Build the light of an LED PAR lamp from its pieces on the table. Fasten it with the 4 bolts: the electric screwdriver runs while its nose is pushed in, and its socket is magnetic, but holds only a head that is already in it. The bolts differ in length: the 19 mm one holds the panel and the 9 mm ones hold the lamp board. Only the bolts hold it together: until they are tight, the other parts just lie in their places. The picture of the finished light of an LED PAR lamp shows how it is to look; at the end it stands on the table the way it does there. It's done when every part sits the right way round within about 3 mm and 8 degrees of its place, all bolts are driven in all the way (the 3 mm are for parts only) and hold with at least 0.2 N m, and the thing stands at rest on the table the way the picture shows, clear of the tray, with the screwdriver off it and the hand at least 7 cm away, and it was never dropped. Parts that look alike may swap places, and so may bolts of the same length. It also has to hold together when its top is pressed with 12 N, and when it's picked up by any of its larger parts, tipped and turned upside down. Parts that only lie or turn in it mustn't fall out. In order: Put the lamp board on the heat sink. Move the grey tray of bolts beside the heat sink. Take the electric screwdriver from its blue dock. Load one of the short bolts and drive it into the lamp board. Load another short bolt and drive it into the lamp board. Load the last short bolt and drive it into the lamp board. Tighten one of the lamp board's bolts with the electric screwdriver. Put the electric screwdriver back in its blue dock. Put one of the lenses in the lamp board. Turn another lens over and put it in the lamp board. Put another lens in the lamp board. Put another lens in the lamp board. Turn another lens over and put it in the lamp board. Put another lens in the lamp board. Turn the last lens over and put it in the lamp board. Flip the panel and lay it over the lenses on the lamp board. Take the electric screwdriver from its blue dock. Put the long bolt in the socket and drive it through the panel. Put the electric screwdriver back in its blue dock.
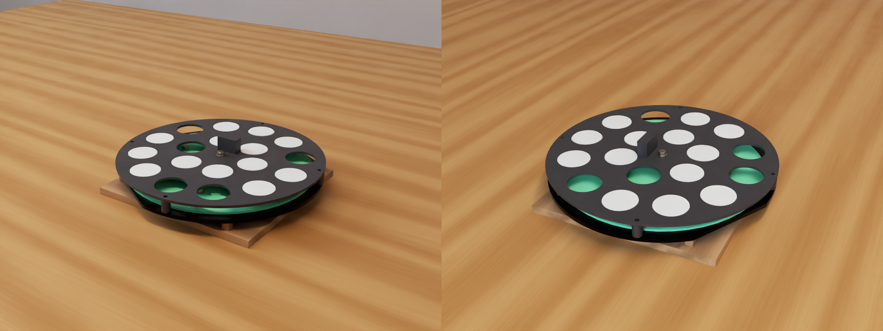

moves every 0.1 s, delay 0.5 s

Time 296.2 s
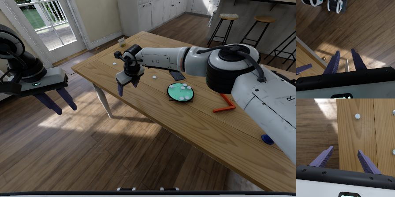C550 R467621364477593527571497570092e537540302 L422595308503600498407502463042e367531251 E500550

R504499501500501500500 L503500503500501500500 B544503561
R511500503500502500500 L507500507500502500500 B537502552
R516500505500503500500 L510500509500503500500 B529501540
R522499505501504501500 L514499511500504500500 B520501527
R527499505501505501500 L518499514500505501500 B510500514
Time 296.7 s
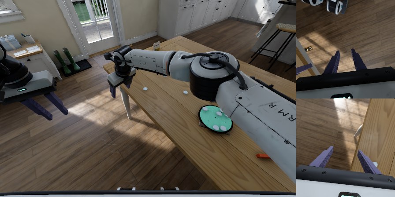C551 R459622362476593526567497574092e532542299 L417595303504600498409503458042e365532246 E500550

R530499505500506500500 L519500515500506501500e512492524 B503500501
R530498504500506500500 L520499514500506500500 B502500491
R528500504500505500500 L519499514500505500500 B504500482
R524502504499504500500 L517501513500505500500 B507499473
R522501503499504500500 L516501511500504500500 B510499465
